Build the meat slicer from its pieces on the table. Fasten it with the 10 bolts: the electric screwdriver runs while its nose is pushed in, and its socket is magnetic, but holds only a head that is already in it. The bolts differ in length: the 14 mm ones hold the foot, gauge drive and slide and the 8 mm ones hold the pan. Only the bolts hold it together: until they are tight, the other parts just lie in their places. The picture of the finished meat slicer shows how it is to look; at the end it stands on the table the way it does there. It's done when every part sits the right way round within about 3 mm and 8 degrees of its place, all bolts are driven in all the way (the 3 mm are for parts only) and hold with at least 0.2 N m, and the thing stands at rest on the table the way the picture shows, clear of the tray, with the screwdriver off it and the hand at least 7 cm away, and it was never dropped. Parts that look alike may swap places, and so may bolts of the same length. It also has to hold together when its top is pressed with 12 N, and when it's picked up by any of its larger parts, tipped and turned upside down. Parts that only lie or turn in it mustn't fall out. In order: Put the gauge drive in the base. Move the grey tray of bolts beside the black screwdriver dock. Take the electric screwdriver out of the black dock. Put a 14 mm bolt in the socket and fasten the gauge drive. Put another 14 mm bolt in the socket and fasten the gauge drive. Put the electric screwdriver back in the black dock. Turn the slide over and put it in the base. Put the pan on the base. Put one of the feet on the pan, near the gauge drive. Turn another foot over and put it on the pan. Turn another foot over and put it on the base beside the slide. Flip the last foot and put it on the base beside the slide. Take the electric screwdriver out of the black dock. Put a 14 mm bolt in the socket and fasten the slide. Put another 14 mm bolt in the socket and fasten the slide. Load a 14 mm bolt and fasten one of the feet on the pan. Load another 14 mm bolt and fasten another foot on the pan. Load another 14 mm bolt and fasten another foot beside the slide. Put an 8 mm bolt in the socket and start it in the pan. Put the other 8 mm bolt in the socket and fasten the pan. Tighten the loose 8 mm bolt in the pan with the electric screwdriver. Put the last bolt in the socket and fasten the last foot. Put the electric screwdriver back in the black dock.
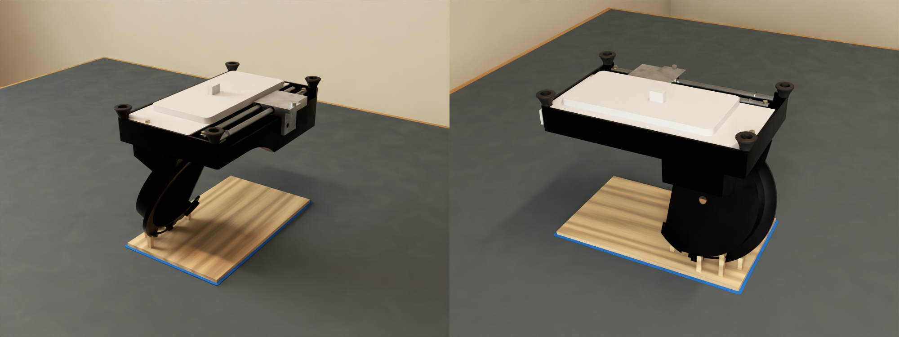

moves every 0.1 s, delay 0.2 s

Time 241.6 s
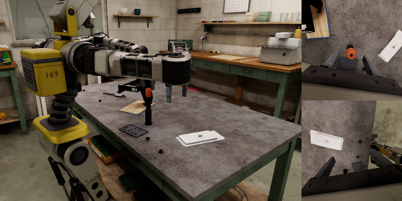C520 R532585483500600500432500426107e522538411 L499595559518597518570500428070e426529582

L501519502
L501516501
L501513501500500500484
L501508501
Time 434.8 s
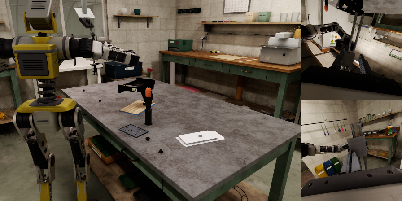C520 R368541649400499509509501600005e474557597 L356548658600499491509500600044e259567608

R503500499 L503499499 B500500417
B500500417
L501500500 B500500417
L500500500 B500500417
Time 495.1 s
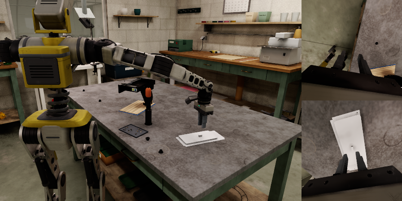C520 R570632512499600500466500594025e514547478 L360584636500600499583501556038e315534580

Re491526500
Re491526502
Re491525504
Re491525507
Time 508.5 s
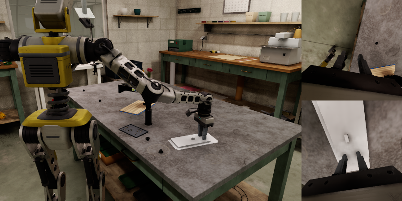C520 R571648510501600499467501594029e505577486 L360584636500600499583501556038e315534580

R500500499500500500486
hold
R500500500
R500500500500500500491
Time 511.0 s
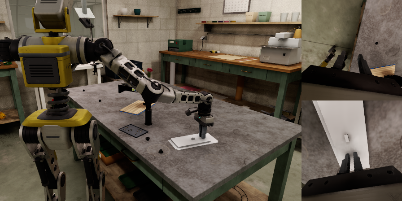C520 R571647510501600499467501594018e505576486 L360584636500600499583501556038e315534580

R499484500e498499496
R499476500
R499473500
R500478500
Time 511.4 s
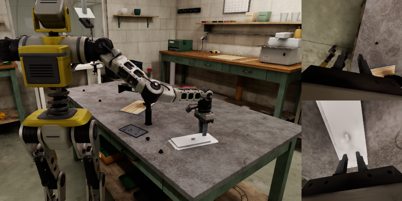C520 R571641510501600499467501594026e504576484 L360584636500600499583501556038e315534580

R500486501
hold
R500499500
hold
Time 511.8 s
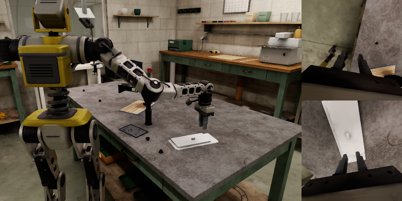C520 R571633510501600499467501594026e504574482 L360584636500600499583501556038e315534580

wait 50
R500501500
R500505500
R499511499
R499519498500500501500
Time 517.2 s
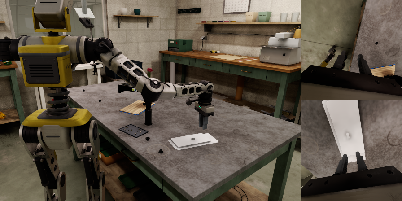C520 R571633510501600499467501594026e504574482 L360584636500600499583501556038e315534580

R499524498
R500523499
R500519499
R500513500
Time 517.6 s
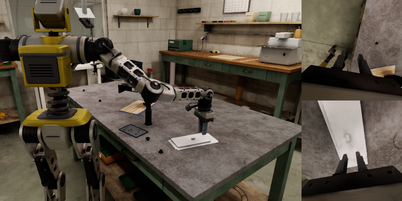C520 R570642509500600499467500594026e504575484 L360584636500600499583501556038e315534580

R500509500499500500496
R500506500
R500503500
R500501500
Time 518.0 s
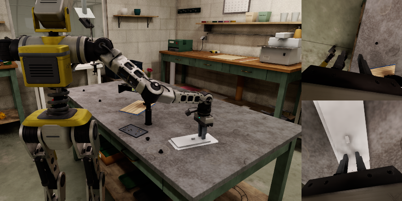C520 R570647509500600499467501594022e504577486 L360584636500600499583501556038e315534580

hold
hold
R500500500500500500487
hold
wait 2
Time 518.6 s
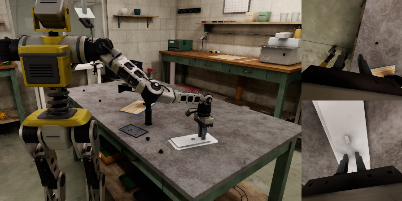C520 R570648509500600499467501594021e504577487 L360584636500600499583501556038e315534580

R500500500500501500492
hold
hold
hold
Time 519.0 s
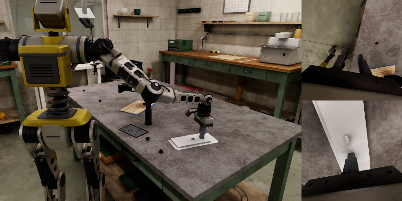C520 R570648509500600499467501594000e504577487 L360584636500600499583501556038e315534580

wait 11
R500499500500500500514
R500498500500500500507
R500498500500500500512
R500498500
R500497500500500500508
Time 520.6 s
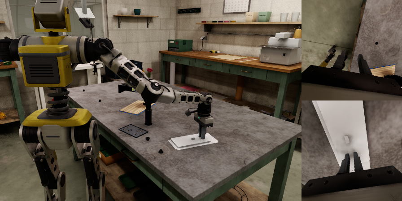C520 R570647509500600499468501595005e504577486 L360584636500600499583501556038e315534580

R499493500
R499488500
R500480500
R500473500
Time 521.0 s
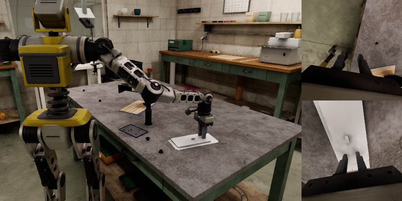C520 R570645509500600499467501595026e504576485 L360584636500600499583501556038e315534580

R500474501
R500481500
R500490500
hold
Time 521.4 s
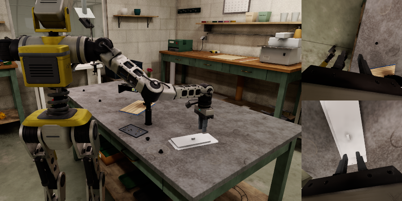C520 R570635509500600499467501595026e504574482 L360584636500600499583501556038e315534580

R500499500
hold
hold
hold
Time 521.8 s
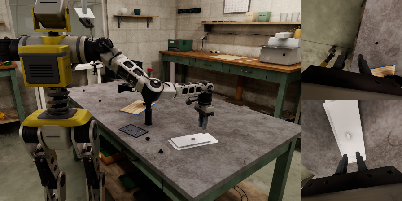C520 R570633509500600499467501595026e505573481 L360584636500600499583501556038e315534580

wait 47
R500501500
R500505500
R499511500
R499518500501499500500
R499523499
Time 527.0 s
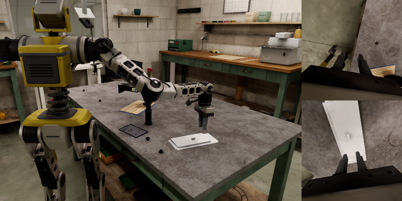C520 R570634509500600499467501595026e505573481 L360584636500600499583501556038e315534580

R499523499
R499520499
R500514499
R500510500500500500497
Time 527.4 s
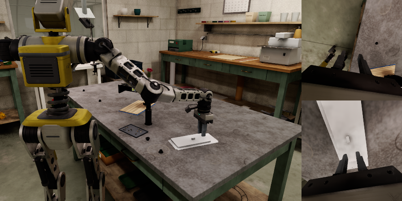C520 R570643509499600499467500594026e504576483 L360584636500600499583501556038e315534580

R500506500
R500503500
hold
hold
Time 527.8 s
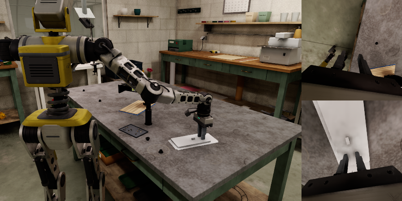C520 R570647509500600499467500594023e504577485 L360584636500600499583501556038e315534580

R499500500500500500487
hold
R500500500
R500500500500500500491
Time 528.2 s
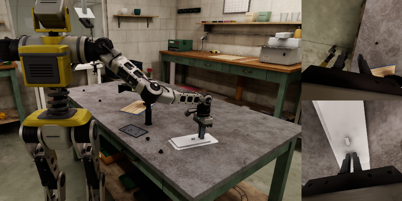C520 R569648509500600499467500594009e504577485 L360584636500600499583501556038e315534580

hold
R500500500
hold
hold
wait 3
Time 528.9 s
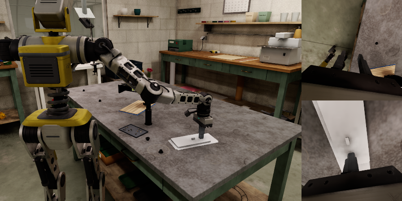C520 R569648509500600499467500594000e504577485 L360584636500600499583501556038e315534580

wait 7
R500499500
R500498500500500500514
R500498500500500500507
R500498500500500500518
R501497500
R501495500500500500508
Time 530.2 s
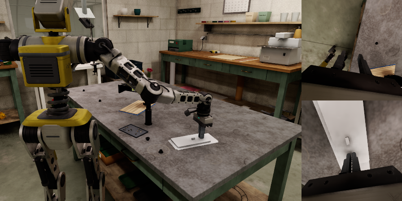C520 R569647509500600499467500594009e504577485 L360584636500600499583501556038e315534580

R500489500
R500483500
R500476500
R500473500e501496494
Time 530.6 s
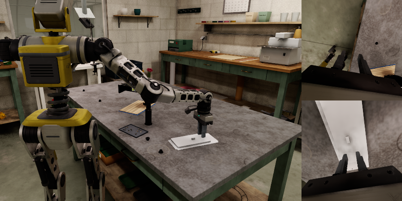C520 R570643509500600499466500594026e504576484 L360584636500600499583501556038e315534580

R499479500
R499487500
hold
hold
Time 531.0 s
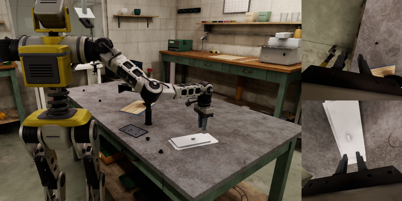C520 R569633509500600499466500594026e504574481 L360584636500600499583501556038e315534580

hold
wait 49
R498502500
R496506499
R494514498500501500500
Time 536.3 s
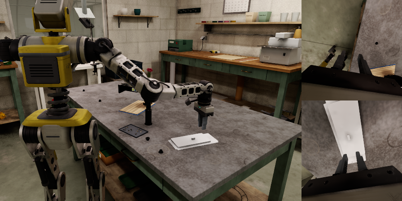C520 R569633509500600499466500594026e504574480 L360584636500600499583501556038e315534580

R494520498
R496523498
R498522499
R500517500
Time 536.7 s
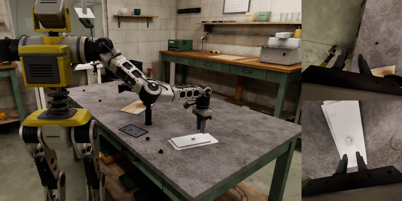C520 R567638508500600499467500595026e502576480 L360584636500600499583501556038e315534580

R501512500500500500503
R500507500
R500504500500500499495
R500503500
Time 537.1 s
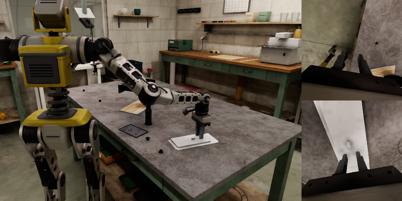C520 R567646508499600499467500595029e501578482 L360584636500600499583501556038e315534580

hold
hold
R500499500500500500486
hold
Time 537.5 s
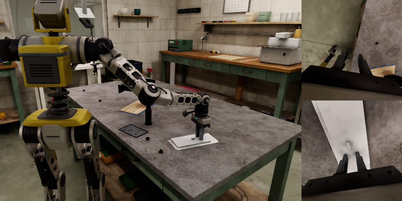C520 R567647508500600499467501595024e501579482 L360584636500600499583501556038e315534580

R500500500
R500500500500500500490
R500500500
hold
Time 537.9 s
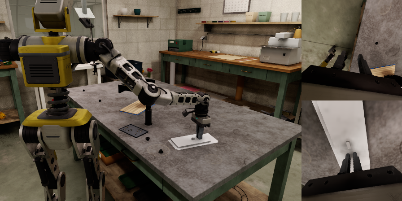C520 R567647508500600499468501595010e501578482 L360584636500600499583501556038e315534580

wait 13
R500499500500500500514
R500498500500500500507
R500498500500500500518
R500498500
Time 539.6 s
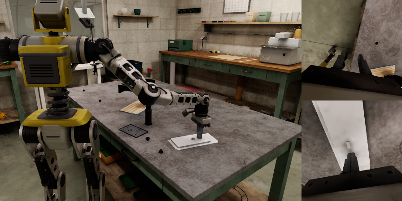C520 R567647508500600499467501595012e501578482 L360584636500600499583501556038e315534580

R500497500500500500520
R500492500
R500487500
R500480501
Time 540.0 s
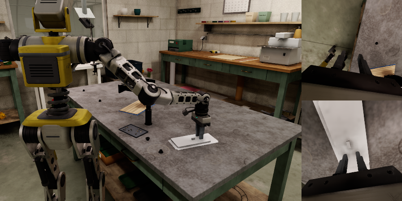C520 R567646508500600499467501595026e501578482 L360584636500600499583501556038e315534580

R499473501
R500475500
R500483500
R500492500
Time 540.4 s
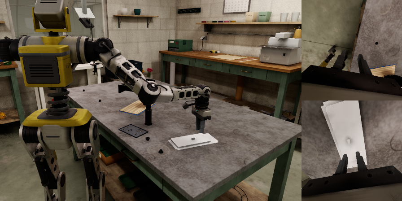C520 R567636508500600499467501595026e501576479 L360584636500600499583501556038e315534580

hold
R500500500
hold
hold
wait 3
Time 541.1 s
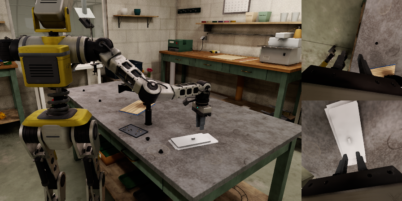C520 R567633508500600499467501595026e502574478 L360584636500600499583501556038e315534580

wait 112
R497502499
R493504497
R487507494
R482511493500499500500
R484516495e490501487
R489519497e496496489
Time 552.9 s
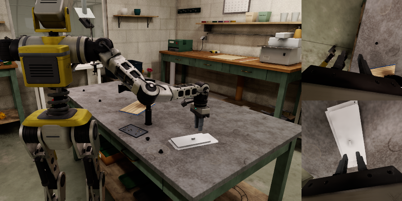C520 R563634507500600499467501595026e499576475 L360584636500600499583501556038e315534580

R495520498e500495494
R499518499e503495499
R500514500e504495500
R500510499501500500497
